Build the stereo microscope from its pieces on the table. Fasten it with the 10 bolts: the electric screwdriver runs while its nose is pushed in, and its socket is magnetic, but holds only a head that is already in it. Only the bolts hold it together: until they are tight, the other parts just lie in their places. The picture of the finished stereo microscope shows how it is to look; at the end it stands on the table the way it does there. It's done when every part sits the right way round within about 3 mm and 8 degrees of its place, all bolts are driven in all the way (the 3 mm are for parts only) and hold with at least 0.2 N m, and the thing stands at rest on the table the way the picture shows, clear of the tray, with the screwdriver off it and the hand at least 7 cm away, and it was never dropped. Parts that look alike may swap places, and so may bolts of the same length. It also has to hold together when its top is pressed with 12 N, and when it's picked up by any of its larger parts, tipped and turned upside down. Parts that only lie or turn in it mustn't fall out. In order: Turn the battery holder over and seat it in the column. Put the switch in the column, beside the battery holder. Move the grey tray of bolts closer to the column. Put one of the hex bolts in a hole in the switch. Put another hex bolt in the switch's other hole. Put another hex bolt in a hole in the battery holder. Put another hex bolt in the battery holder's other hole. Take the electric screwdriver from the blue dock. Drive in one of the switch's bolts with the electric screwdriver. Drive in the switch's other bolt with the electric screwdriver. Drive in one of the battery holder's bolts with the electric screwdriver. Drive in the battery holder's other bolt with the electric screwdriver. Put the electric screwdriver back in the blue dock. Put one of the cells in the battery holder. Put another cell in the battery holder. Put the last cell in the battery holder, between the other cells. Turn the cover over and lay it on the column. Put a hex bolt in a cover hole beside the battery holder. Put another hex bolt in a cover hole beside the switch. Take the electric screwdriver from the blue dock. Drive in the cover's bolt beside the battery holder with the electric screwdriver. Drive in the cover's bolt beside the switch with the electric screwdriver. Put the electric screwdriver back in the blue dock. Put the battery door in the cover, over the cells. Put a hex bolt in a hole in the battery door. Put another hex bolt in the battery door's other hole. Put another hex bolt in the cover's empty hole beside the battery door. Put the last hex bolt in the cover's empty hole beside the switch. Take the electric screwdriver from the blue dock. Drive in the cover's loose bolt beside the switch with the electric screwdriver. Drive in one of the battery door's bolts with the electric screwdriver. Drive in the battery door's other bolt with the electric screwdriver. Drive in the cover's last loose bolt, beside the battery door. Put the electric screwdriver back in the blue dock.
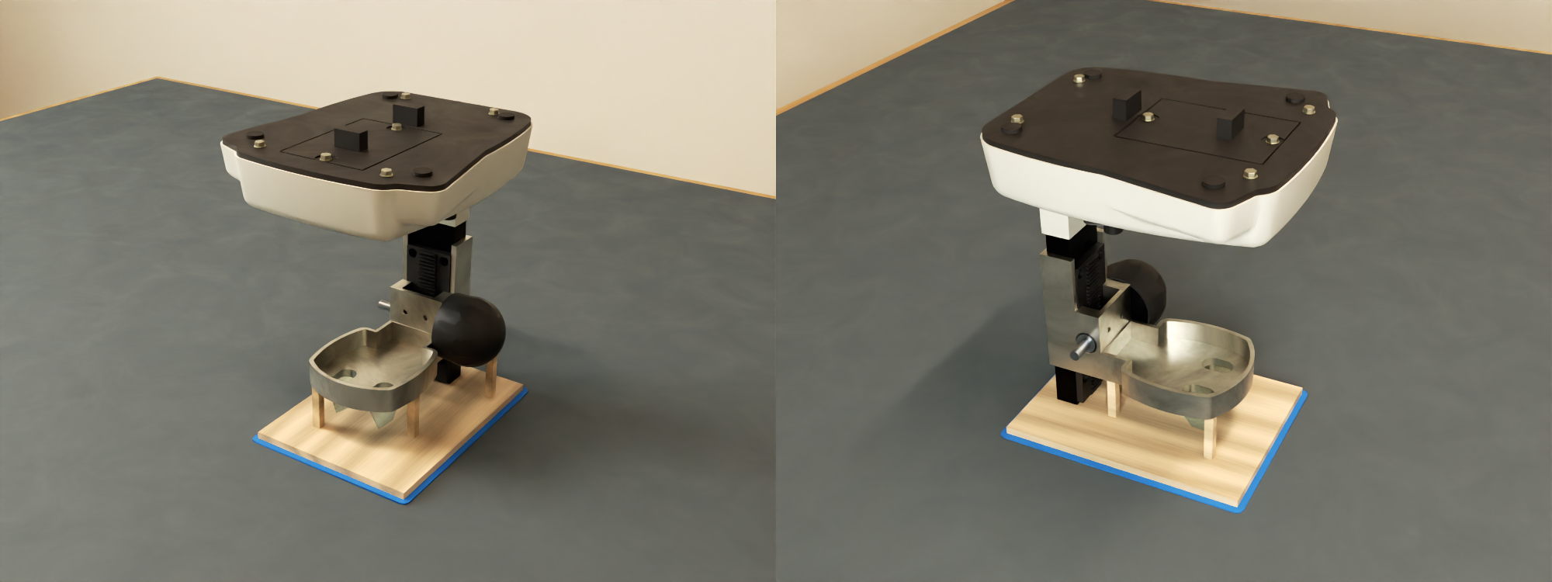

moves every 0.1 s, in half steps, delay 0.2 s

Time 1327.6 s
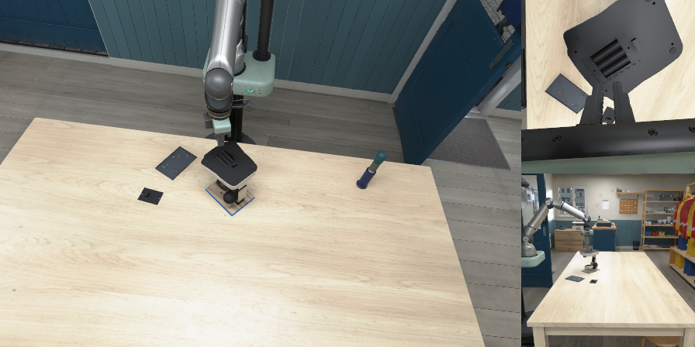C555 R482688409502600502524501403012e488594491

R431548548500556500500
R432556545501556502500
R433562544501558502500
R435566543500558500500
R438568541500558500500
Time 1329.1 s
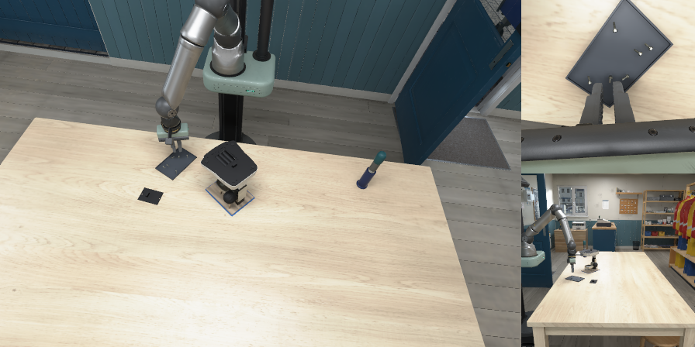C555 R437745439502600498401502488012e473612472

hold
hold
hold
hold
hold
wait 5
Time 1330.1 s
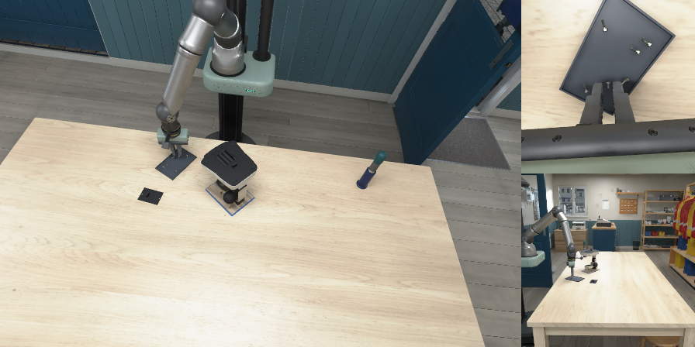C555 R436748439502600498400502493012e472613471

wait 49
R500504500
R502512499500502500503
R501522497498504501500
R501528497498506501495
R501528497498506501500
R500526500
R500518500
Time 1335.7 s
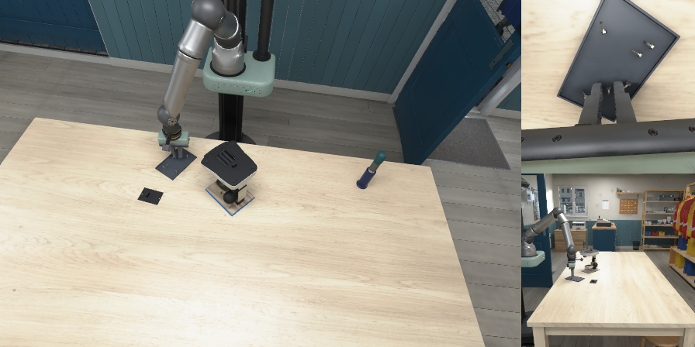C555 R437752439502600497400501496009e471616469

R500510500
hold
R500502500
hold
R500502500500500500490
hold
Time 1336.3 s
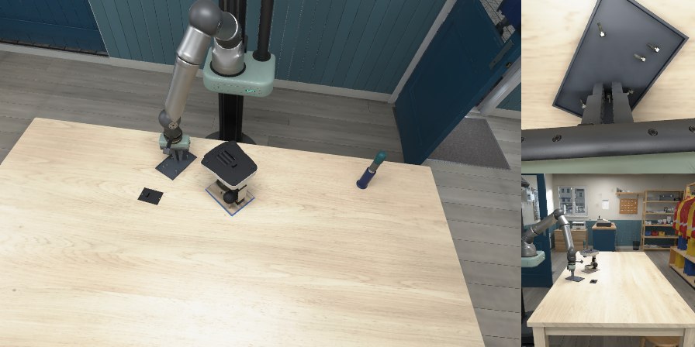C555 R437756439501600497400501497009e469619467

hold
hold
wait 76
R502500499
R503494501
R500486500
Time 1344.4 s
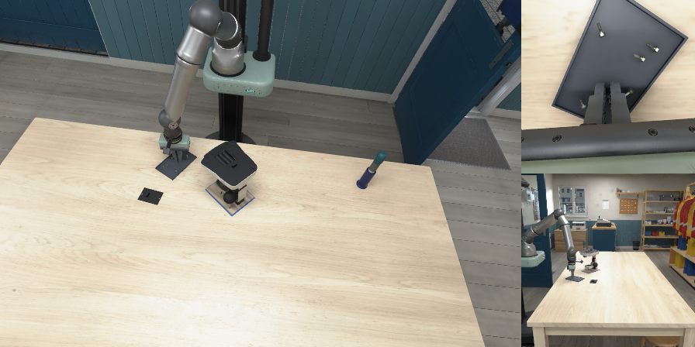C555 R437756439501600497400501497006e469619467

R502472499496498498500
R504460495491494493500
R512442488482488485500
R521426481472482480500
R529414471464478475500
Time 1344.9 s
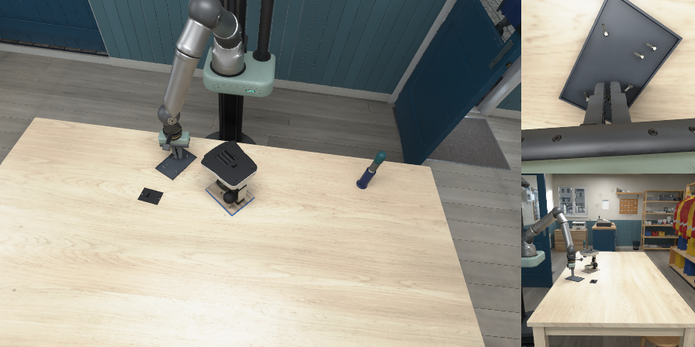C555 R438749438505600492400504494006e465610475

R538410466459476473500
R544408460456476473500
R546408456452478475500
R549410452451478476500
R552412450450478479500
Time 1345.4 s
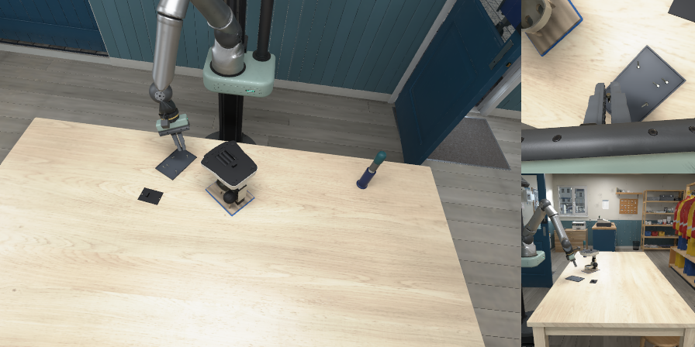C555 R446727430529589464406519471006e451599493

R554416449448480480500
R555418448448482480500
R559426446447484481500
R562436444443488483500e462526490
R555462448447490485500
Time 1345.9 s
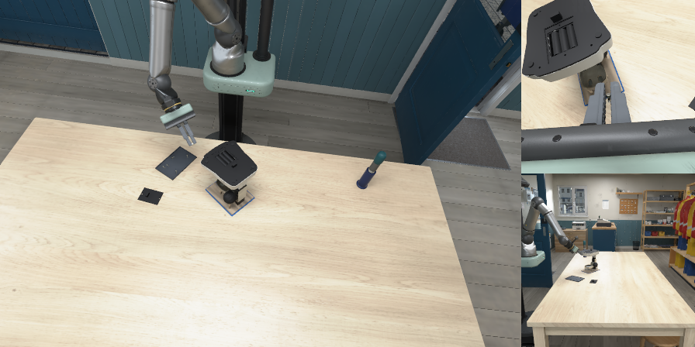C555 R460704418553558438418516445006e443596504

R544492460455492487500
R530514473469496491500
R515524486483498494500
R505522497492498498500
R500516500497500499500
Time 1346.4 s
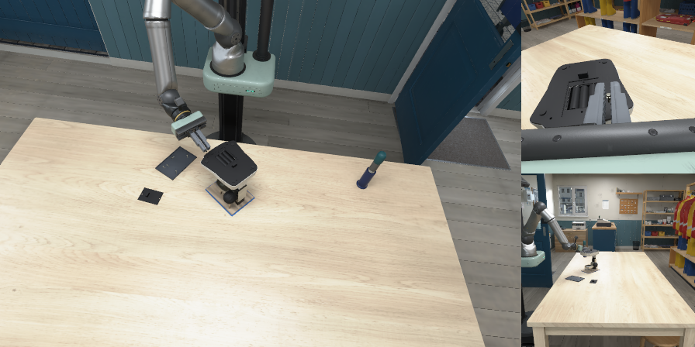C555 R474697406564521426424500434006e432607497

hold
hold
hold
hold
hold
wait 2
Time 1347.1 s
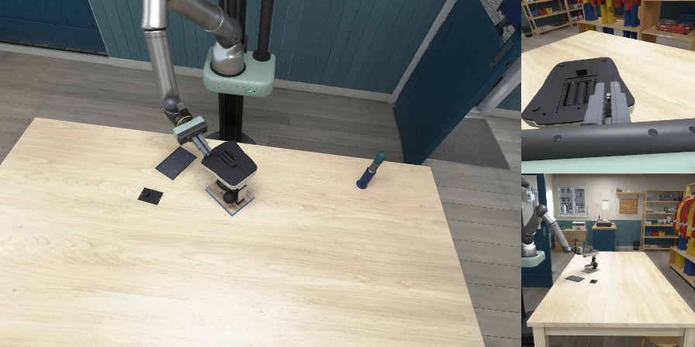C555 R474700406565517426425498434006e430611494

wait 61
R500502500
R499504498
R498504497
R497504499
R498504501
hold
hold
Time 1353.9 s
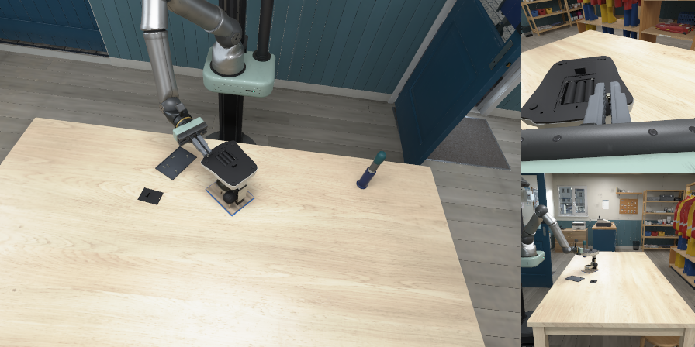C555 R474701405565517426425498434006e429612493

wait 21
R500502500
R499508498
R499512498e498514501
R500510500
R501506502
hold
